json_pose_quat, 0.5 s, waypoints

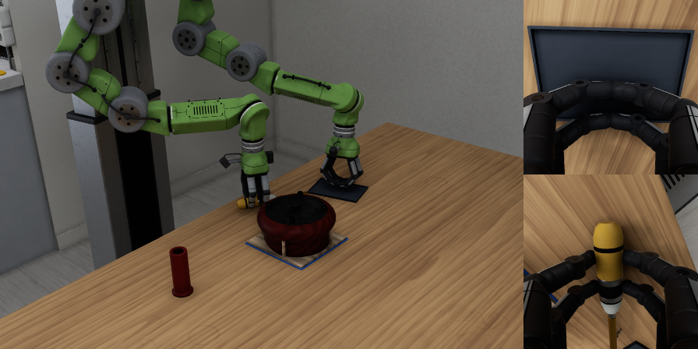R 347 16 30, 1 0 -100, -74 68 -1, 22, tips 19 -20 145, 18 18 144, -18 18 145, -18 -20 145. L 492 238 7, 1 -14 -99, -100 -7 0, 0, tips 18 6 130, 18 -5 130, -18 -6 130, -18 5 130. Base. Camera 1257 -1322 883, -50 75 -43, 84 54 -4
{"right": {"position": [0.347, 0.016, 0.030], "rotation": [0.002, -0.403, 0.915, -0.002], "gripper": 0.022, "thumb": [0.019, -0.020, 0.145], "index": [0.018, 0.018, 0.144], "middle": [-0.018, 0.018, 0.145], "ring": [-0.018, -0.020, 0.145]}, "left": {"position": [0.492, 0.238, 0.007], "rotation": [0.048, 0.730, -0.680, 0.050], "gripper": 0.000, "thumb": [0.018, 0.006, 0.130], "index": [0.018, -0.005, 0.130], "middle": [-0.018, -0.006, 0.130], "ring": [-0.018, 0.005, 0.130]}, "base": [0.000, 0.000, 0.000]}

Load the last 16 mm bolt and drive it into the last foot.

{"right": {"position": [0.347, 0.017, 0.031], "rotation": [0.002, -0.403, 0.915, -0.003], "gripper": 0.006, "thumb": [0.019, 0.006, 0.133], "index": [0.017, -0.019, 0.122], "middle": [-0.019, -0.021, 0.121], "ring": [-0.019, 0.019, 0.123]}, "left": {"position": [0.492, 0.238, 0.027], "rotation": [0.049, 0.730, -0.680, 0.051], "gripper": 0.001, "thumb": [0.018, -0.002, 0.125], "index": [0.018, 0.007, 0.122], "middle": [-0.018, 0.008, 0.121], "ring": [-0.018, -0.008, 0.122]}}
